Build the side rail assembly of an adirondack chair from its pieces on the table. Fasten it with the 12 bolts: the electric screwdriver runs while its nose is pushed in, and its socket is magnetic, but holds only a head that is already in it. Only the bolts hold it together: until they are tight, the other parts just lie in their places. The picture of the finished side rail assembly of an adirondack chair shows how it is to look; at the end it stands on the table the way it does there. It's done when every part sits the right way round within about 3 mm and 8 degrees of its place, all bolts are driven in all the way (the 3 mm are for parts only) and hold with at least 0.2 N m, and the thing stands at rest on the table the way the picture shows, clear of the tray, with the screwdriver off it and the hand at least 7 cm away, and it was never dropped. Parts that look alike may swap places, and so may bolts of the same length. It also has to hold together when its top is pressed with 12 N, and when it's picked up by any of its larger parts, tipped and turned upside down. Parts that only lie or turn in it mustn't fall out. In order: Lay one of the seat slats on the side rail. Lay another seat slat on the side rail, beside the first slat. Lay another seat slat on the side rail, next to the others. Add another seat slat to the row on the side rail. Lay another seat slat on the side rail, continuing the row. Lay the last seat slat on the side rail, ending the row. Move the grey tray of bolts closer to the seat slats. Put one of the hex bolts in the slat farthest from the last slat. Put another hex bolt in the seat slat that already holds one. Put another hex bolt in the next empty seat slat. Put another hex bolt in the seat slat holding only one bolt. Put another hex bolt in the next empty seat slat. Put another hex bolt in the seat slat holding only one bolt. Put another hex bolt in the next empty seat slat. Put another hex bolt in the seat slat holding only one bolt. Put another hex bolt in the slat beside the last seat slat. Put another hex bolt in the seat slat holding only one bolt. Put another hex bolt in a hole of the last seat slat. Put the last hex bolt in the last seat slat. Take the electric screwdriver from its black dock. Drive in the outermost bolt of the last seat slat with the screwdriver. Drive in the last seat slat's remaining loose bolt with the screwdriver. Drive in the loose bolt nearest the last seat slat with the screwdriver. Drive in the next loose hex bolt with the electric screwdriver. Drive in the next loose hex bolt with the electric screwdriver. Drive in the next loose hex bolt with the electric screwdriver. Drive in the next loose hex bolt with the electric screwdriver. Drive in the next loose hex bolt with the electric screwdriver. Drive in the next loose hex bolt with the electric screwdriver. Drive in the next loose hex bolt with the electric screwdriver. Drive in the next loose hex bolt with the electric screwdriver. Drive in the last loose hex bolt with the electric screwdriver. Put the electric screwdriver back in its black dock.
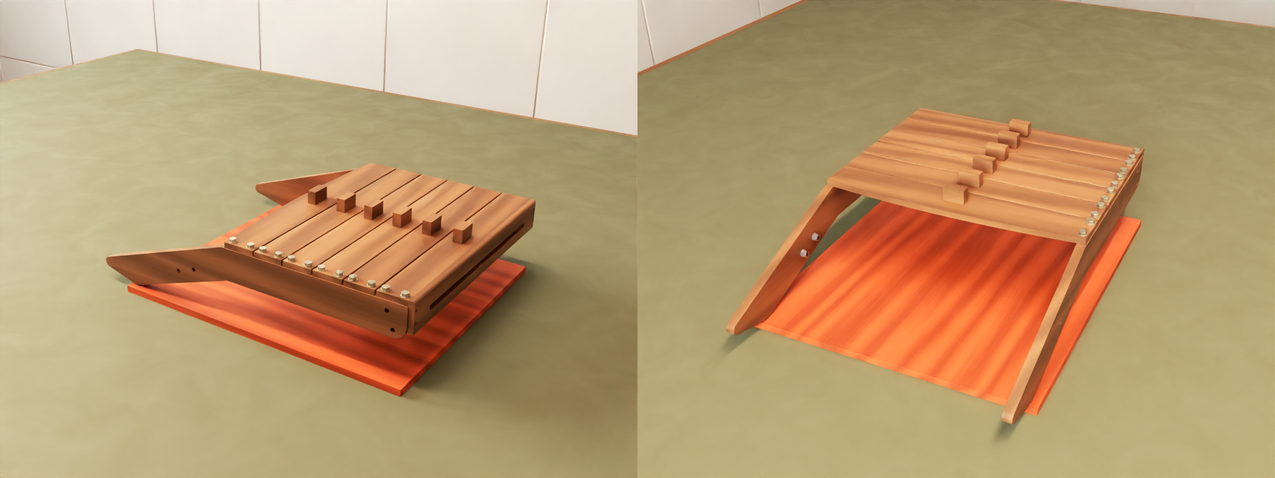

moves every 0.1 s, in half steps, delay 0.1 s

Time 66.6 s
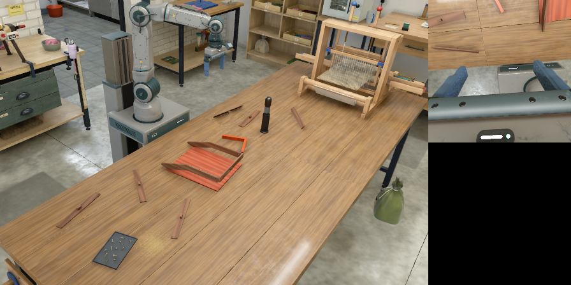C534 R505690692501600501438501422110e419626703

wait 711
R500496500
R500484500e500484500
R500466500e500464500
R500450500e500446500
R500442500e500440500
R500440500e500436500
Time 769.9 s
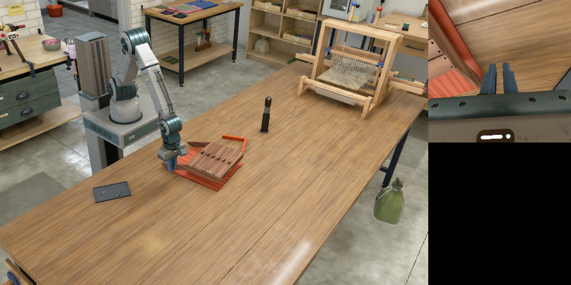C534 R461755576499600508424504435010e427628613

R459506492513536507500
R459506492514536505500
R460504494516536506500
R460504494516536506500
R462506494516536504500
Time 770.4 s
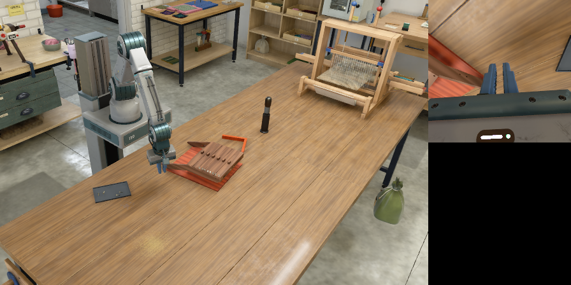C534 R451756574498598521407506463010e424630608

R460506494516536502500
R462506494516538502500
R463504492516536502500
R465504492516536500500
R463504492516536498500
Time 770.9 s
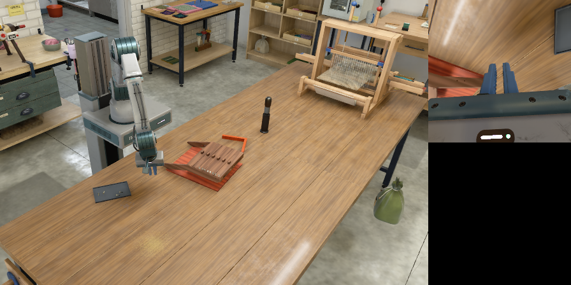C534 R441758572505594534400507495010e419633603

R463506492516536498500
R463504490516536498500
R465504490515536495500
R465506492515538493500
R465506490515536491500
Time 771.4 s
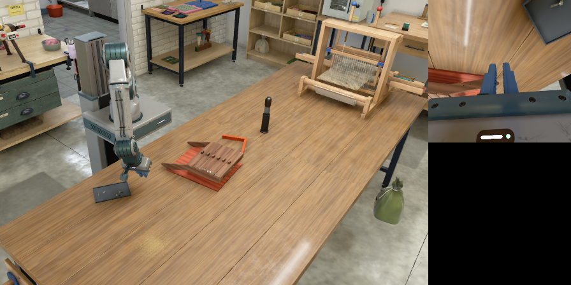C534 R432759570520588543404508528010e410637597

R465504488515536491500
R465504488513536491500
R465504490513536491500
R465504488511536489500
R465504488511536489500
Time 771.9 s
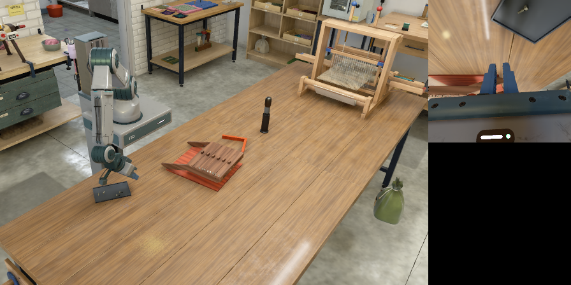C534 R423760567540580544419510557010e399641592

R465504488511536489500
R465502488511536487500
R465502486509538487500
R463504484507538487500
R465504484506536484500
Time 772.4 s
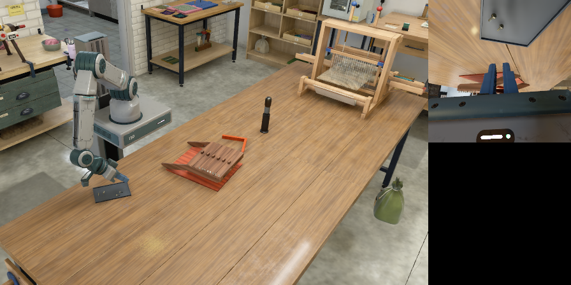C534 R414761564561571534442511581010e387644590

R465504484506536484500
R463502484506536484500
R464502482504536484500
R464504482504536484500
R464504482502536484500
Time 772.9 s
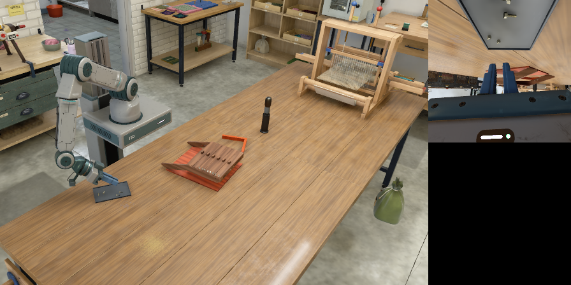C534 R404762559579560512475513596010e370649591

R467504485501532486500
R471506487501530488500
R479512488499524488500
R485518488499520490500
R499524494499512494500
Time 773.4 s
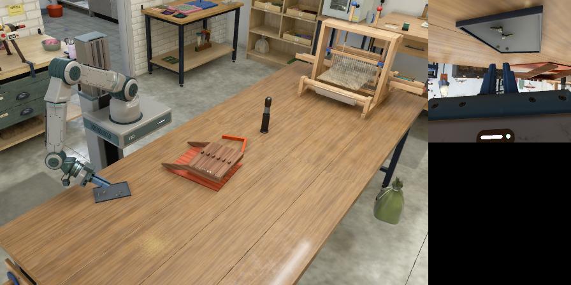C534 R398765556586550493500514599010e359654592

R508526497
R508518501500502500500
hold
hold
hold
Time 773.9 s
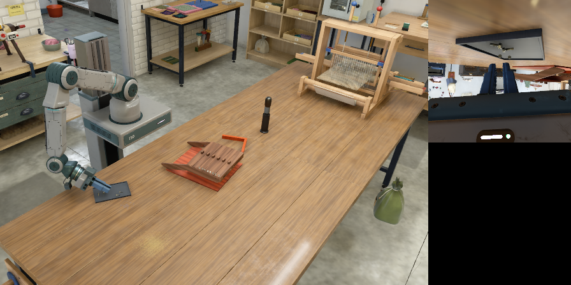C534 R399768556586549490503514599010e358657591

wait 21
R504502500
R516506500
R526512499
R532516499
R532516499500502500500
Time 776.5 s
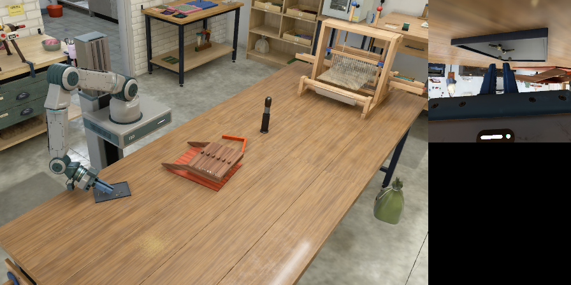C534 R402770556586550490503514599010e359658590

R528514501
R520510500
R510508499
R502506498
hold
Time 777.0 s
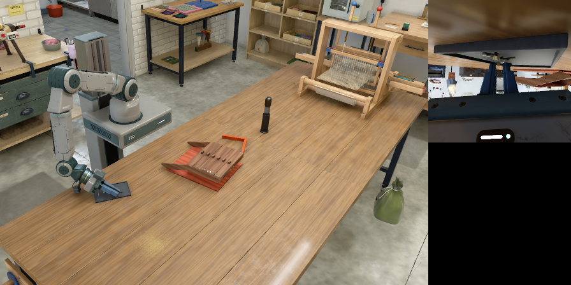C534 R407773556586549490504514599010e360660588

hold
R500502500500500500490
hold
hold
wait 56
R500496502500496504500
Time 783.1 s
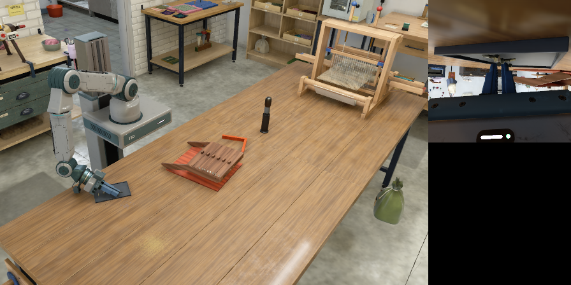C534 R407773555586549490504514599006e360660588

R502486504501490508500
R509476507501484512500
R523472512500478516500
R538470520500472520500
R550468525500468524500
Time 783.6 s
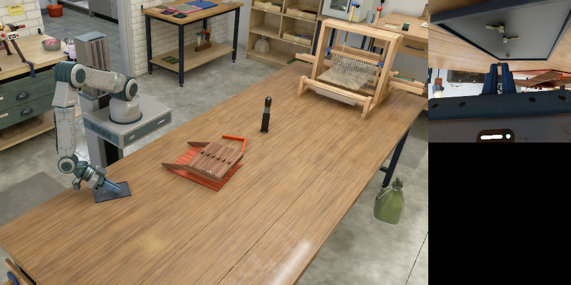C534 R410768557582557500490514599006e367654589

R556468528497468526500
R557468530496468524500
R555472530496466524500
R554478527494466523500
R552486525492466523500
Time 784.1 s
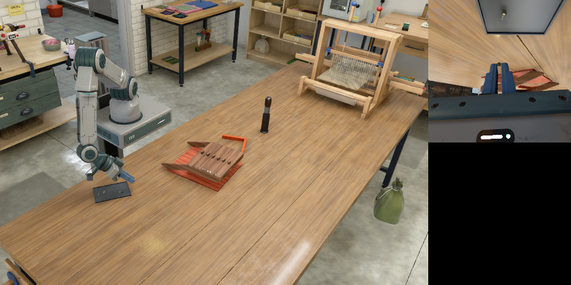C534 R424761564565573519460511591006e386641593

R550492523490466523500
R548498523490466521500
R548502521488468521500
R546502521486468521500
R546502519484466519500
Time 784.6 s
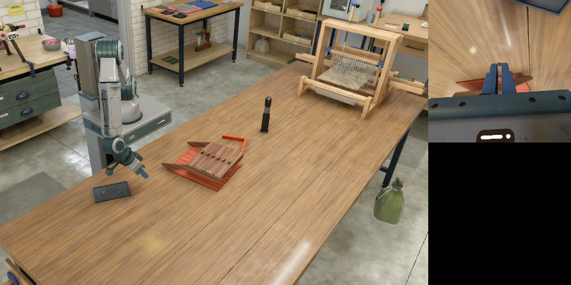C534 R436759570543586527434509575006e404635598

R544502519484466519500
R545500517482466516500
R545496517482468516500
R547494517480468514500
R547492517480468514500
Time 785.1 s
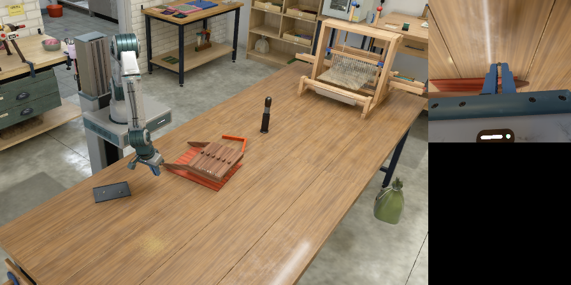C534 R448759574522595523414507551006e418631605

R547490517479466512500
R547488515479466512500
R547486513477466510500
R549488513477466508500
R549488513477466508500
